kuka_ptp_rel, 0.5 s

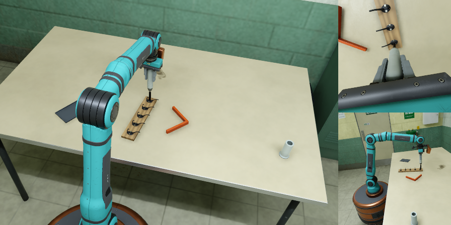R joints -21 9 93 0 78 4, 701 242 166, 1 0 -100, -29 96 0, 30. Base. Camera -300 -555 1199, 59 39 -71, 60 -80 5

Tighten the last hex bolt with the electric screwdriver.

PTP_REL {A1 0.14, A2 3.67, A3 -5.39, A4 -0.01, A5 7.54, A6 -0.22}
GRIP(1.2)
